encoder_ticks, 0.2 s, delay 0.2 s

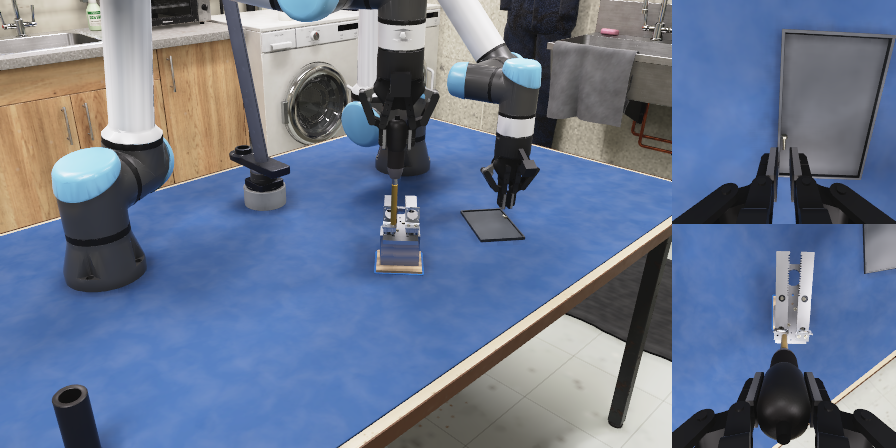R joints 31 7 93 99 88 -103, 438 -19 274, -4 3 -100, 71 71 -1, 35. L joints -9 1 138 139 90 138, 442 342 51, 0 0 -100, -54 -84 1, 10. Camera 1119 -760 592, -68 59 -44, 66 75 -1
2406,2128,3108,3173,3044,871,35,1948,2061,3616,3627,3070,3622,10

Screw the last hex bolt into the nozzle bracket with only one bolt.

2406,2128,3108,3174,3044,871,0,1948,2061,3616,3627,3070,3622,10
